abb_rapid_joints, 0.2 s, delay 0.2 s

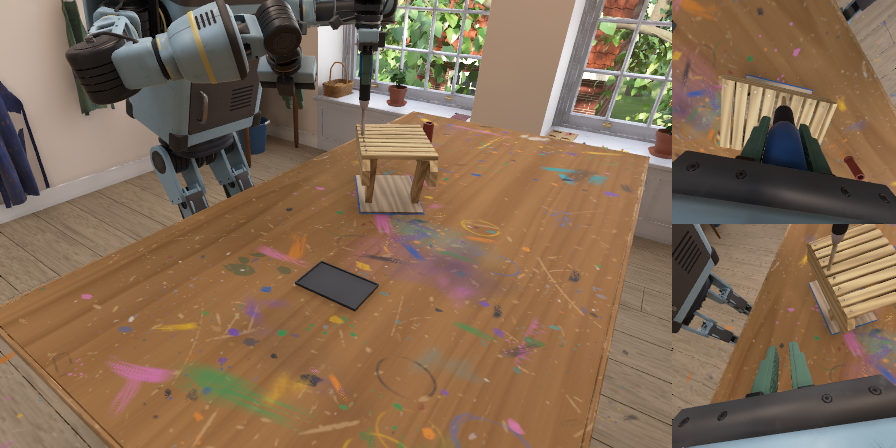R joints 97 43 -70 96 -61 88 115, 446 -130 317, -31 54 -78, 87 50 0, 15. L joints 112 34 -81 104 96 -100 -73, 458 141 330, 0 -1 -100, -59 81 -1, 36. Torso joints 472. Base. Camera 1076 -859 563, -50 71 -50, 81 58 2
T_ROB_R: MoveAbsJ [97.0,42.7,-70.3,96.0,-61.1,87.9,114.5], vmax, fine, tool0;
T_ROB_R: g_MoveTo 15.2;
T_ROB_L: MoveAbsJ [112.0,34.4,-80.9,103.7,96.5,-100.1,-73.5], vmax, fine, tool0;
T_ROB_L: g_MoveTo 36.3;
Set_torso [472.3];
Set_base [0.0,0.0,0.0];

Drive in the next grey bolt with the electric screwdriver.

T_ROB_R: MoveAbsJ [97.1,42.7,-70.3,95.9,-61.1,87.9,114.5], vmax, fine, tool0;
T_ROB_L: MoveAbsJ [111.5,34.6,-81.0,103.7,96.4,-99.6,-73.7], vmax, fine, tool0;
T_ROB_L: g_MoveTo 0.1;
Set_base [0.0,-0.1,0.0];
